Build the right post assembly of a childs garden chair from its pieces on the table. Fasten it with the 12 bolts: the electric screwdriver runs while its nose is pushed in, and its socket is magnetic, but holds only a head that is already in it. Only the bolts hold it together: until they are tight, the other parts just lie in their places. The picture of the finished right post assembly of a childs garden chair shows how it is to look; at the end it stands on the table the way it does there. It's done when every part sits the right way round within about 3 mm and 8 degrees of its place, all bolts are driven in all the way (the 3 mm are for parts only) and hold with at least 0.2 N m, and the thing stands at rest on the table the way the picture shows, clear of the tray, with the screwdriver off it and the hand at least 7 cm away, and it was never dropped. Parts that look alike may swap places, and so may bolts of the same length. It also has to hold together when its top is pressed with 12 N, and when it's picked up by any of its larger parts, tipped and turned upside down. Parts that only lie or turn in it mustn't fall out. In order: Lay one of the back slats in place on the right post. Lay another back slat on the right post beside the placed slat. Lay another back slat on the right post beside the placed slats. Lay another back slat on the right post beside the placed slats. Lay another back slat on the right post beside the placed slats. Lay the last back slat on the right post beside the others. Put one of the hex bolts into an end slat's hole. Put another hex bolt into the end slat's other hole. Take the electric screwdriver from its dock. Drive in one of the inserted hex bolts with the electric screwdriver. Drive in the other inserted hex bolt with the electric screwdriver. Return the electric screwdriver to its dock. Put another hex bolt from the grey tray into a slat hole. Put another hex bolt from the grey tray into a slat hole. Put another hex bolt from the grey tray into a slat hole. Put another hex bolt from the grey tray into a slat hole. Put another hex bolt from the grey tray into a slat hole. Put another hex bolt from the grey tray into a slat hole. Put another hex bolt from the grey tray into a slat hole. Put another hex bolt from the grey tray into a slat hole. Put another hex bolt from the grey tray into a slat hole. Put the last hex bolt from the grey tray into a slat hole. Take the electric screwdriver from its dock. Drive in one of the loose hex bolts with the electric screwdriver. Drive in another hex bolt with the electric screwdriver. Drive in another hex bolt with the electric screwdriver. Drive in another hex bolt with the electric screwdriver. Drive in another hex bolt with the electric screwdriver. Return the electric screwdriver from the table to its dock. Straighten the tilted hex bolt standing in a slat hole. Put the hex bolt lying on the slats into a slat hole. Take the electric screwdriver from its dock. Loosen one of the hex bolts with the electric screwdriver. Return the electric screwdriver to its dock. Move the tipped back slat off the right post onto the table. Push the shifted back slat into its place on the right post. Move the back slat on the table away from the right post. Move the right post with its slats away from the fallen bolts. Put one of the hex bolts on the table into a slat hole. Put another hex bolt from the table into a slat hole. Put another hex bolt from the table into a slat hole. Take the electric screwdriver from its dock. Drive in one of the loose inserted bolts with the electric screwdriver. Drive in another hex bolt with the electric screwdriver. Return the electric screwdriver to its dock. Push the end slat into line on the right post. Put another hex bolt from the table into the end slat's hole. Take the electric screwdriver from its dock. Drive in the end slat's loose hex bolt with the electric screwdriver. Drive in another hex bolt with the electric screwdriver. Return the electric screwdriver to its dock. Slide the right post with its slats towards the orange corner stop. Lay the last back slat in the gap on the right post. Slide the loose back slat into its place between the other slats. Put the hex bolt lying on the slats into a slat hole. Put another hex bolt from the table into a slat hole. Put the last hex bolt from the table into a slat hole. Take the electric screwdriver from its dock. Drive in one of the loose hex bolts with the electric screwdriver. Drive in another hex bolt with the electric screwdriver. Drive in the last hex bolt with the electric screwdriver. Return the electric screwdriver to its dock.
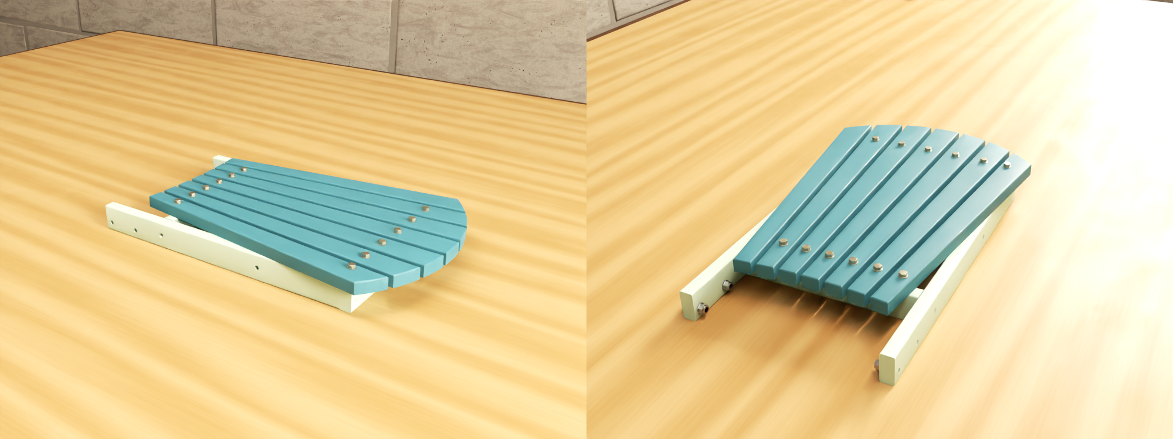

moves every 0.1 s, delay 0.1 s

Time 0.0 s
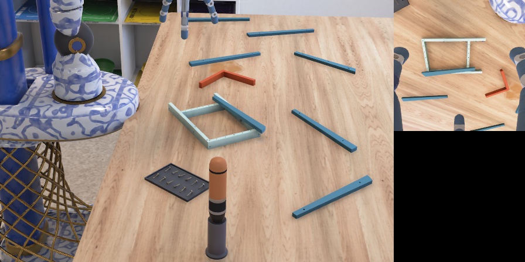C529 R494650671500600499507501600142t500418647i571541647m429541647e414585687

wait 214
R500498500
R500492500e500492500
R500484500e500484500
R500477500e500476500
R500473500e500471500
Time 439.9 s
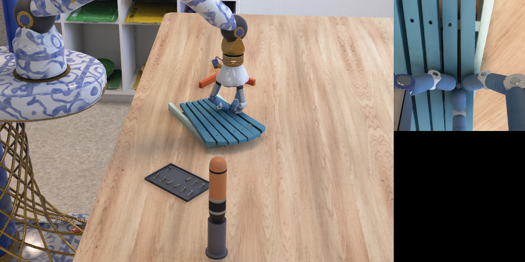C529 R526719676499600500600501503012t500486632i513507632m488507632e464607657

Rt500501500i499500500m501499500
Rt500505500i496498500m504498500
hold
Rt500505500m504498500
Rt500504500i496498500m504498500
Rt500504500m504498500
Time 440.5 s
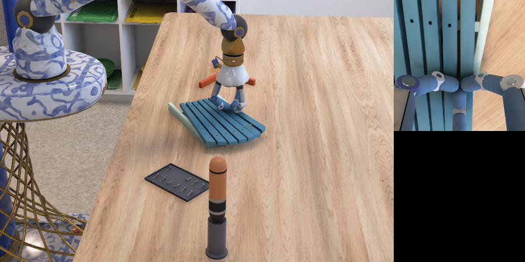C529 R526719676499600500600501502004t500491632i509506632m492505632e464607657

Rt500499500i496498500m499500500
Ri496497500m499500500
Rt500502498i498498498m503498497
R500498500t500505497i497498496m506497496
R499496500t500505498
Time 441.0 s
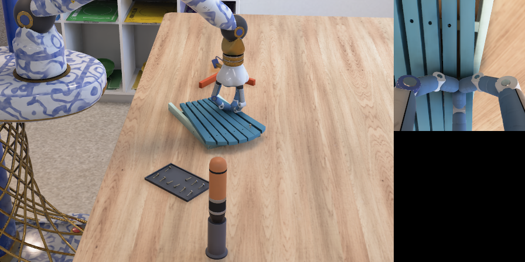C529 R526718676499600500600501502000t500491632i506503633m492504633e464607657

R499492500i496497496m506496496
R500489500t500505497i495497496m507495496
R500488500t500506496i494496495m507495494
R500488500i493496495m508495494
R498488502
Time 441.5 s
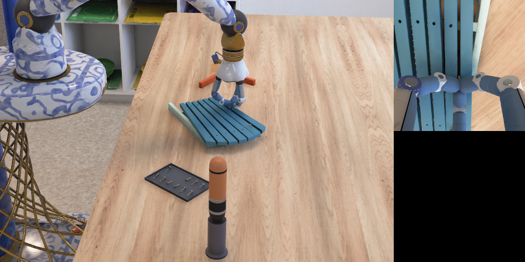C529 R526714677499600500600501502000t500492633i507504632m493504633e462603657

R495489506
R490492513
R486497519
R485499521500501500500
R485500520
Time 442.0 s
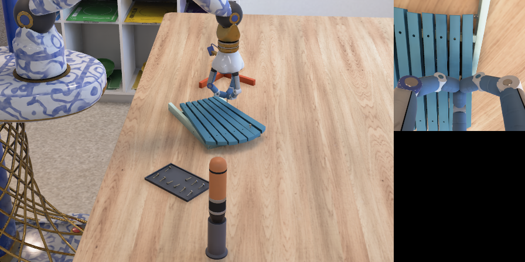C529 R522710681500600500600500502000t500492633i507504632m493504633e460599660

R487501516
R489502514
R493504509
R496505505i494497496
R499505502
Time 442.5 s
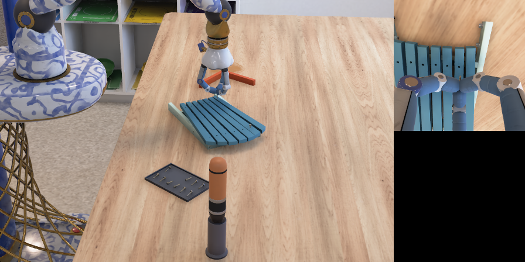C529 R515711689500600500600500502000t500492633i507504632m493504633e458596664

hold
hold
hold
R500500500500501500500
hold
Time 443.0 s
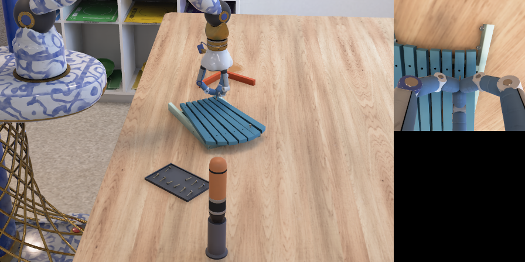C529 R515712689499600500600501501000t500492633i507504632m493504633e459596664

Rm508495493
hold
hold
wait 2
Rt500506495
hold
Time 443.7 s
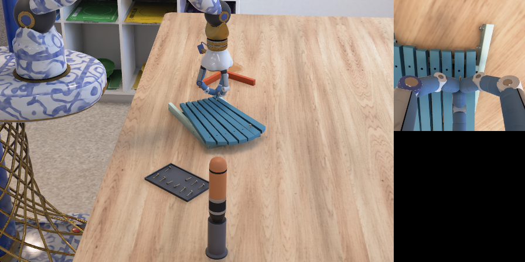C529 R515712689499600500600501501000t500492633i507504632m493504633e459596664

hold
hold
hold
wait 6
R498500502499500501500i494497496
R497501504497500502500
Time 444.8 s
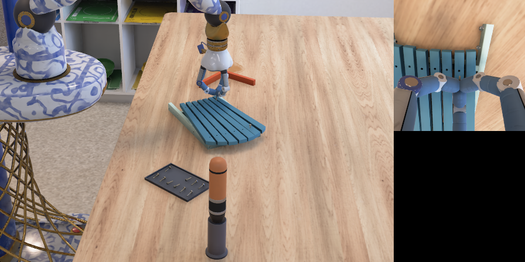C529 R515712689499600500600501501000t500493633i507504632m493504633e459596664

R498502504497500502500
R499502502
R500502500
R500502500
R500502500
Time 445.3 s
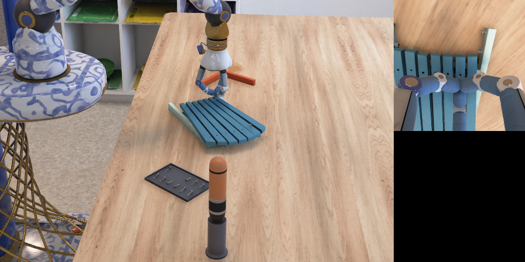C529 R514713691497600497600503501000t500493633i507504632m493504633e460597667

hold
R500501499
hold
R500501500
R500501500
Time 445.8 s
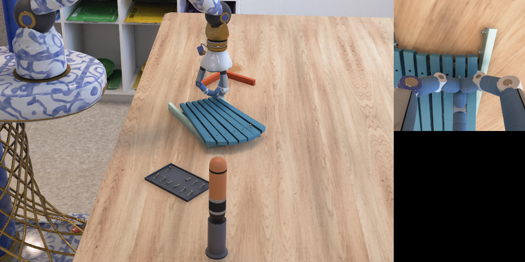C529 R514714691497600497600503501000t500493633i507504632m493504633e460598667

R500502500
R500502500
R500502500
R499502500m508495493
R499502500
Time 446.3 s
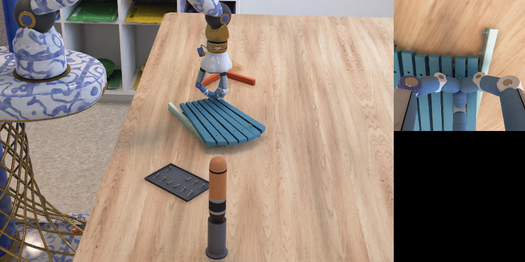C529 R514715691497600497600503501000t500493632i507504632m493504633e461598667

R500503500
R500503500t501506496
R500502500t501506496
R500501500t501506496
R500501500t501506496
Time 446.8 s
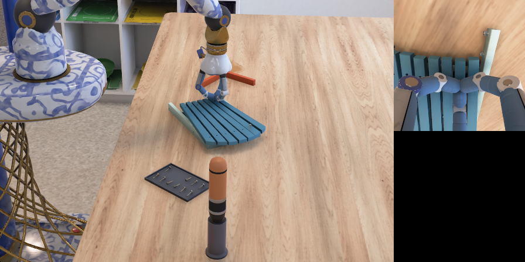C529 R514716690497600497600503501000t500493632i507504632m493504633e461599667

R500502500t501506496i494498496
Rt501506496
R500500500
Rt501505496
Rt501505496
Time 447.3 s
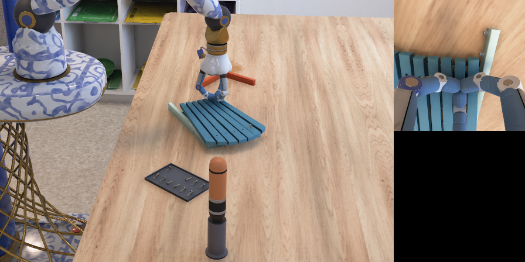C529 R514717690497600497600503501000t500493632i507505632m493504633e461599667

Rt501505496
Rt501505496
Rt501505496
Rt501505496i493497496
Ri494497496m507496494
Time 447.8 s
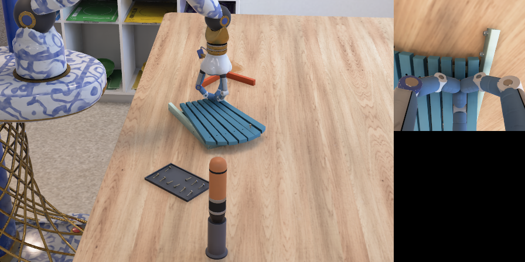C529 R514717691497600497600503501000t500493632i507505632m494504633e461599667

Rt500502499i497499499m503498498
Rt500499500i501500500m499500500
Ri501501500m499501500
Rt500498500i502501500m498501500
Rt500495500i504502500m496502500
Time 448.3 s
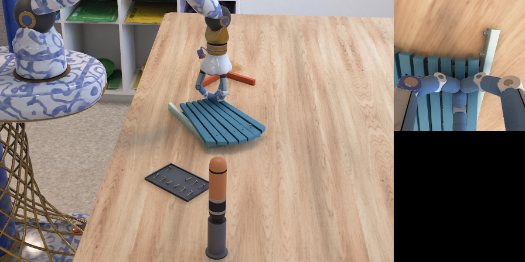C529 R514717691497600497600503501002t500492632i508505632m493505633e461599667

Ri503501500
hold
R500499500
R500498500
R500496500
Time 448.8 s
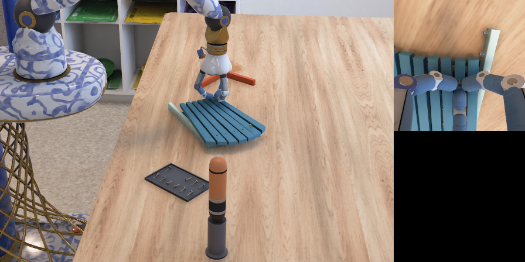C529 R514716691497600497600503501009t500488632i510506632m489507633e461599667

R500493500
R500489500
R500491500
hold
R500499500
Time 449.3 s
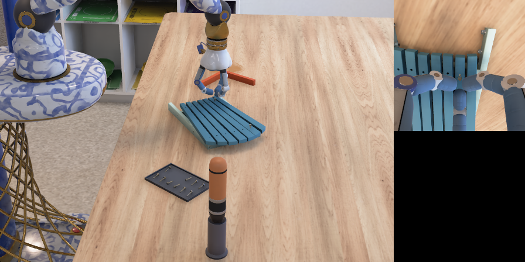C529 R514713691497600497600503501009t500488632i511506632m489507633e460597667

hold
hold
hold
hold
hold
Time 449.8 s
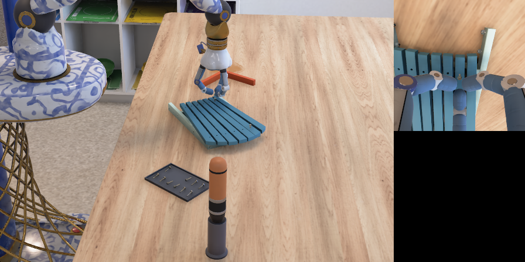C529 R514713691497600497600503501009t500488632i511506632m489507633e460597667

hold
hold
hold
hold
hold
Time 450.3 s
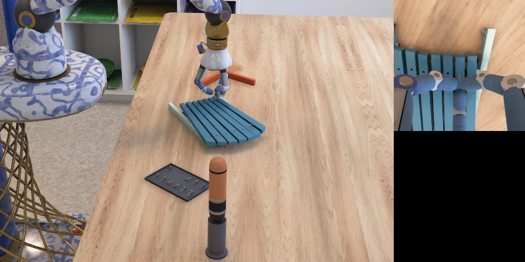C529 R514713691497600497600503501009t500488632i511506632m489507633e460597667

hold
hold
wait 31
R500498500
R500493500
R500487500
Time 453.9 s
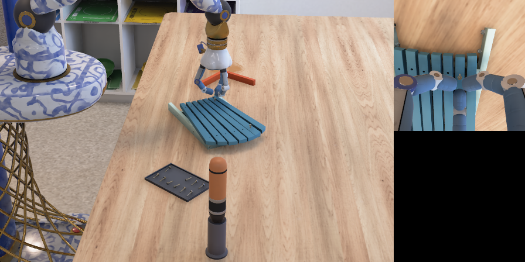C529 R514712691497600497600503501009t500488632i511506632m489507633e460597667

R500481500
R500478500
R500478500
R500479500
R500483500
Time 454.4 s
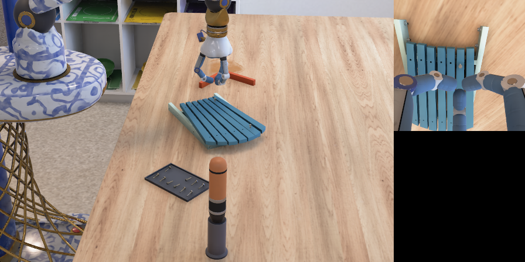C529 R514701691498600497600502501009t500488632i511506632m489507633e455591666

R500487500
R500493500
hold
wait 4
Rt500499501i501500501m499500501
Rt500488509i510506509m490505508
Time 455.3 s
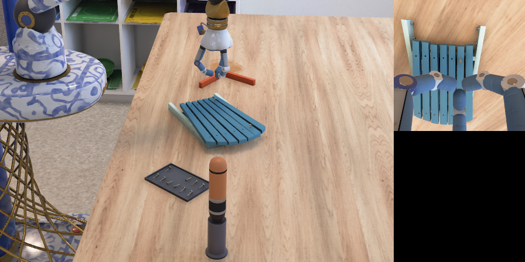C529 R514698691497600497600503501009t500488632i511506632m489507633e454589666

Rt500470516i530517517m470517517
Rt500447515i545526515m456526515
Rt500447505i549528504m451529504
hold
Rt500482496i518510496m482510496
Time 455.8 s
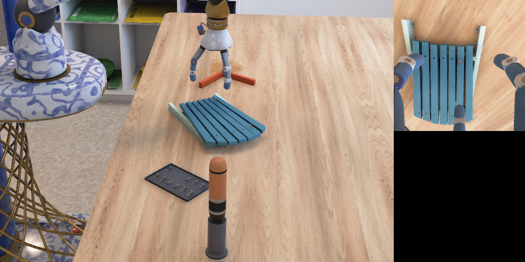C529 R514698691497600497600503501123t500430649i560535650m440535650e454589666

hold
Rt500496499
hold
hold
hold
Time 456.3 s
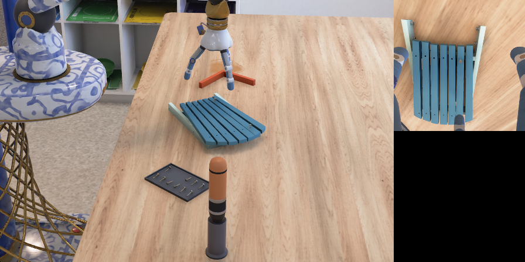C529 R514698691497600497600503501142t500418646i571541647m429541647e454589666

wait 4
B502496500
B507486500
B513473500
B518462500
B523453500
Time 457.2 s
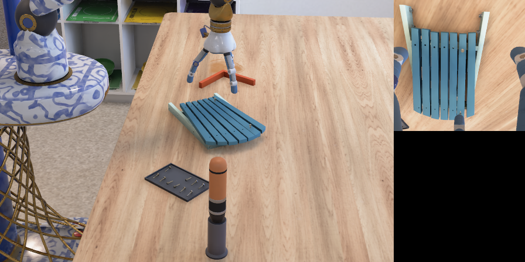C529 R518698680497600497600503501142t500418646i571541647m429541647e458589656

B526447500
B528443500
B528443500
B527446500
B523452500
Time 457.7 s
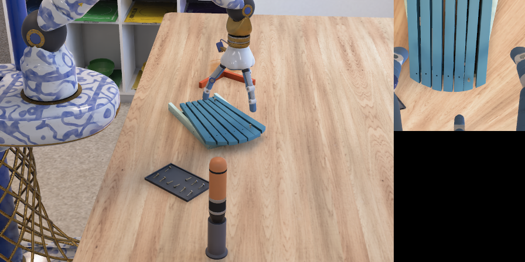C529 R530698651497600497600503501142t500418646i571541647m429541647e469589627

B519461500
B513473500
B507486500
hold
hold
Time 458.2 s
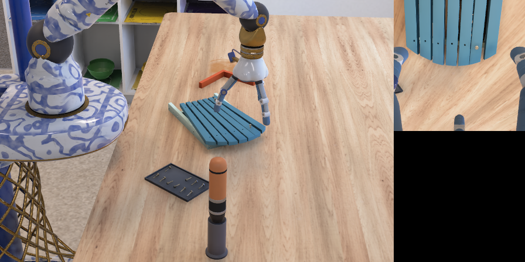C529 R535698639497600497600503501142t500418646i571541647m429541647e474589614

hold
hold
hold
hold
hold
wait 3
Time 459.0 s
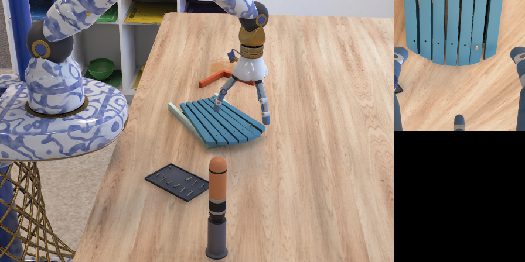C529 R535698639497600497600503501142t500418646i571541647m429541647e474589614

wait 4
Rt500501500i499500500m501500500
R499495497t500506500i495497500m505497500
R498488491t500506500
R496480485t500510500i492495500m508495500
R495474480500501500500t500504501i497498501m503498501
R494468476t500509502i488493503m512493503
R493463472501501500500t500518503i476486503m524486503
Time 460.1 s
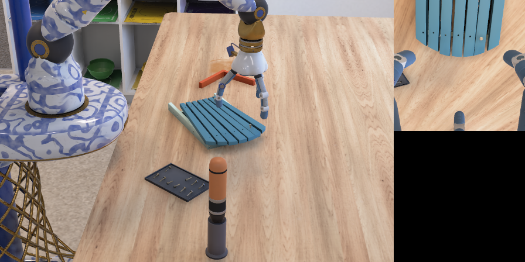C529 R533689632498600497600502500129t500428647i563536647m437536648e467583611

R492460470501501500500i476486502m524486502
R492460469t500521500i473485498m527485498
R492461469500502500500t500513497i485492496m515492496
R492462466t500528492i474485488m526485488
R490467462t500499498i510506498m489506498
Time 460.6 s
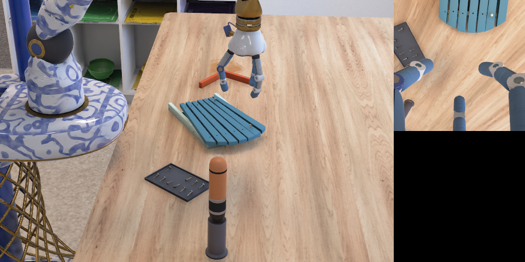C529 R530670618498600498600501498063t500453649i531518648m469518648e457576607

R489475457500501501500t500492500i516509501m484509501
R488485453501502500500
R487493451e488499484
R487498451500501500500
R487500451
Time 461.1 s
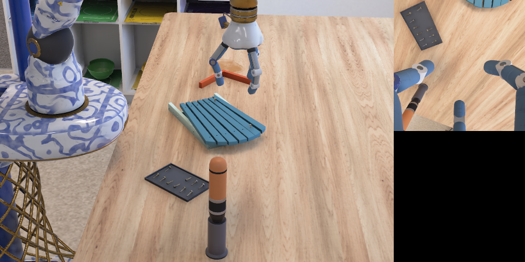C529 R525659592499600499600501496079t500452646i541524646m459524646e448573599

R487500451500501500500
R487499450500502500500
R487499450
R487500450500501500500
R487501451500501500500
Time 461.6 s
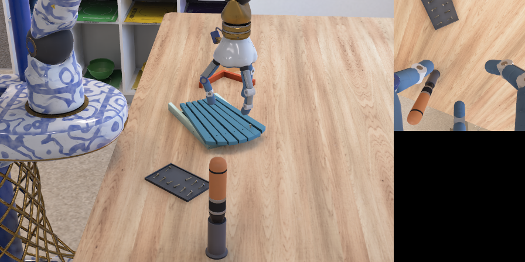C529 R520659566499600500600501494079t500452646i541524646m459524646e446575591

R486501451
R487502455e497511479
R489502458
R490503462
R492503466
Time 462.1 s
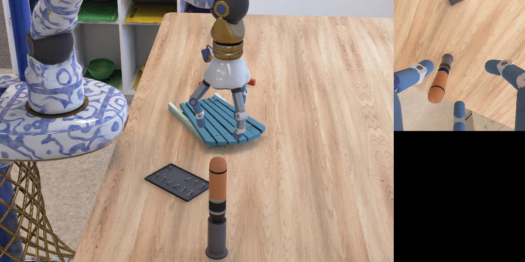C529 R515660542499600501600501493079t500452646i541524646m459524646e446581580

R493502471
R493502474
R494502478
R495502482
R497500489
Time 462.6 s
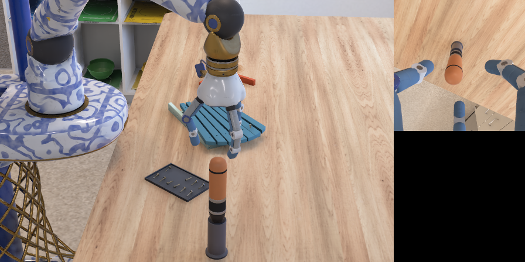C529 R512661529499600500600501493079t500452646i541524646m459524646e447586575

R499500495
hold
hold
hold
hold
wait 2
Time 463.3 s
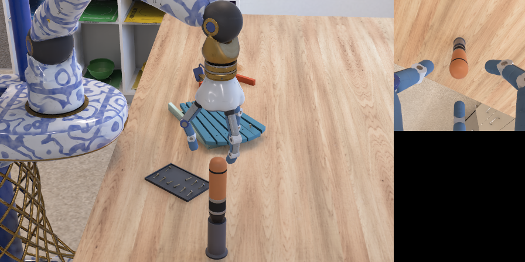C529 R512661526499600500600501493079t500452646i541524646m459524646e447587574

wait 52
R500505499503500498500
R500513497507501497500
R500522496507501497500
R500529498t500501500i499499500m501499500
R500531500t500505500i496498500m504497500
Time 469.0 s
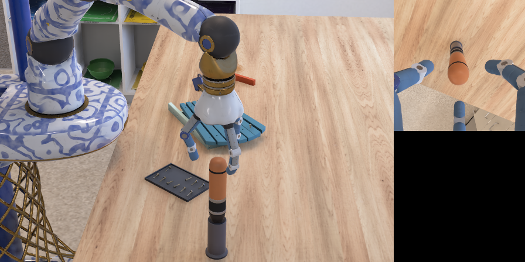C529 R512667525502600508600499492079t500452646i541524646m459524646e447591570

R500531500t500506500i495497500m505497500
R500528500
R500525501t500505500i496498500m504498500
R500521501t500505500i496498500m504498500
R500519500i496498500m504498500
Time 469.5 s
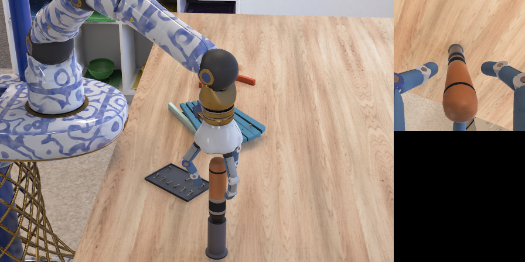C529 R512683525502600508600499492065t500461647i535521646m465520647e449595567

R500516499t500503499i496497499m505497499
R500511500t500511497i486492496m514492496
R500507500t500517495i479488493m521488493
Rt500498501i502501501m497502501
Rt500491503
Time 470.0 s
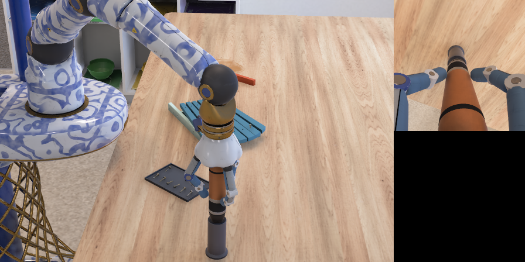C529 R512689525502600508600499492034t500473644i521512643m480512643e449597566

Rt500488503i513507504m487508504
Rt500496501i506503501m494503501
Ri502501500m498501500
Rt500501500
R500501500
R500502500
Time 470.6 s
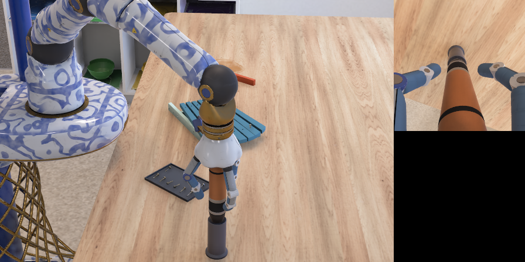C529 R512689525502600508600499492059t500463647i532519646m468519646e449597566

R500502500
R500502500
R500502500
R499503500e498502497
R499503500
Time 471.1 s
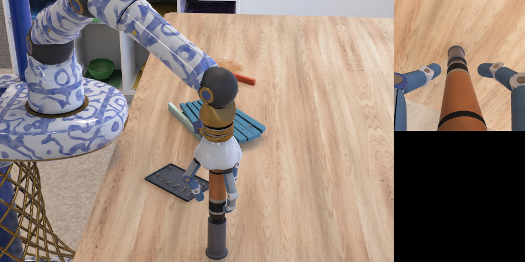C529 R512690525502600508600499492058t500463647i532518646m468519646e449598565

R500502500
R500502500
R500502500
R500503500
R500504500
